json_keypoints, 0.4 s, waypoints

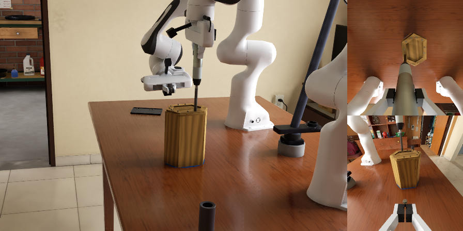R 421 -248 202, -1 96 -28, 100 -1 -6, 2. L 411 49 398, 1 -1 -100, 0 -100 1, 31. Camera 860 1435 626, -25 -92 -29, -97 25 3
{"right": {"points": [422.0, -362.7, 235.6, 410.3, -247.5, 202.2, 432.5, -247.8, 200.8]}, "left": {"points": [409.2, 49.2, 518.1, 410.7, 23.0, 398.2, 410.8, 74.2, 398.0]}}

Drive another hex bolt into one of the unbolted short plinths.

{"right": {"points": [426.1, -278.4, 224.3, 413.5, -158.5, 220.5, 438.0, -158.5, 220.5]}, "left": {"points": [408.5, 49.7, 515.3, 410.7, 28.0, 395.5, 410.8, 69.5, 395.1]}}
